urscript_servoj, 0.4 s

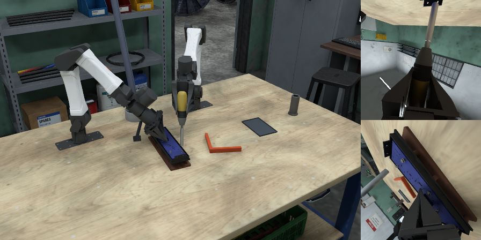R joints 47 -5 140 1 82 -86, 338 -34 59, 38 60 -70, -54 -48 -70, 0. L joints 43 -7 131 -27 94 -1, 409 -2 208, 78 -61 -12, 62 78 2, 36. Camera 1456 -687 853, -74 48 -48, 54 84 0
servoj([0.8167, -0.0935, 2.4467, 0.0089, 1.4318, -1.5058]) # right
rq_move(255) # right
servoj([0.7418, -0.1212, 2.2816, -0.4698, 1.6452, -0.0130]) # left
rq_move(132) # left

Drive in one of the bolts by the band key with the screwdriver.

servoj([0.7423, -0.1131, 2.2975, -0.4918, 1.6369, -0.0156]) # left
rq_move(166) # left
